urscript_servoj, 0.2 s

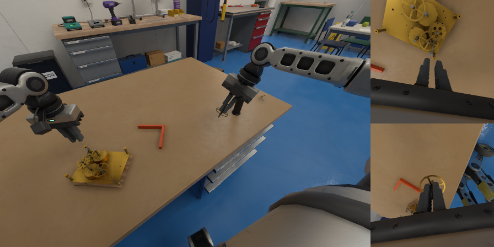R joints 78 77 -81 98 108 -75 80, 429 -344 170, 10 40 -91, -87 -40 -27, 5. L joints 75 30 -72 73 74 -95 -153, 543 179 138, 1 -1 -100, 24 97 -1, 12. Torso joints 393. Base. Head -25 45. Camera 114 -34 508, 64 -30 -71, -42 -91 0
servoj([1.3684, 1.3510, -1.4183, 1.7111, 1.8774, -1.3031, 1.3931]) # right
rq_move(243) # right
servoj([1.3036, 0.5175, -1.2501, 1.2763, 1.2965, -1.6597, -2.6737]) # left
rq_move(227) # left
set_torso([0.393])
set_base([0.000, 0.000, 0.0000])
set_head([-0.4313, 0.7856])

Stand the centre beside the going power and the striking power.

servoj([1.3943, 1.3283, -1.4028, 1.7426, 1.8264, -1.3606, 1.3205]) # right
rq_move(255) # right
set_base([0.000, 0.000, 0.0002])
set_head([-0.4293, 0.7854])
